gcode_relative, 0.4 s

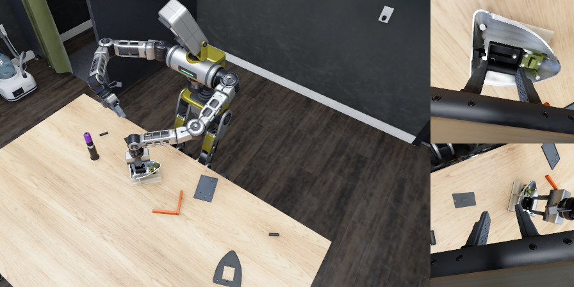R 430 -184 1004, -8 56 -82, 18 82 54, 44. L 547 34 847, -1 0 -100, -75 66 1, 48. Base. Camera 1165 852 2222, -55 -34 -76, -58 82 5

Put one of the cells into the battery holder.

T2 G91 G1 X0.0 Y0.0 Z-0.8 A0.0 B0.0 C0.0 S63.1
